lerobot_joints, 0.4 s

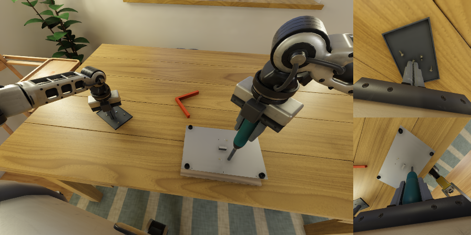R joints 82 30 -79 114 -93 100 117, 371 -73 225, 0 0 -100, -56 -83 0, 31. L joints 46 60 -63 75 -107 73 50, 447 430 15, 0 0 -100, 62 -79 0, 2. Torso joints 425. Base. Head 18 50. Camera 113 24 533, 61 20 -77, 31 -95 0
{"right_j1.pos": 82.4, "right_j2.pos": 29.6, "right_j3.pos": -78.7, "right_j4.pos": 113.6, "right_j5.pos": -93.1, "right_j6.pos": 99.6, "right_j7.pos": 117.0, "right_grip.pos": 28, "left_j1.pos": 46.3, "left_j2.pos": 60.1, "left_j3.pos": -63.1, "left_j4.pos": 75.2, "left_j5.pos": -107.2, "left_j6.pos": 73.1, "left_j7.pos": 50.5, "left_grip.pos": 2, "t1.pos": 424.6, "forward.pos": 0.0, "left.pos": 0.0, "turn_left.pos": 0.0, "pan.pos": 17.9, "tilt.pos": 50.0}

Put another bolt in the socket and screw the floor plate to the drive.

{"right_j1.pos": 82.0, "right_j2.pos": 29.7, "right_j3.pos": -78.9, "right_j4.pos": 113.7, "right_j5.pos": -93.5, "right_j6.pos": 99.2, "right_j7.pos": 116.8, "right_grip.pos": 19, "left_j1.pos": 46.3, "left_j2.pos": 60.0, "left_j3.pos": -63.1, "left_j4.pos": 75.0, "left_j5.pos": -107.2, "left_j6.pos": 73.0, "left_j7.pos": 50.4, "left_grip.pos": 0, "t1.pos": 424.3, "forward.pos": 0.1, "left.pos": 0.1, "turn_left.pos": 0.0, "pan.pos": 17.8, "tilt.pos": 50.0}
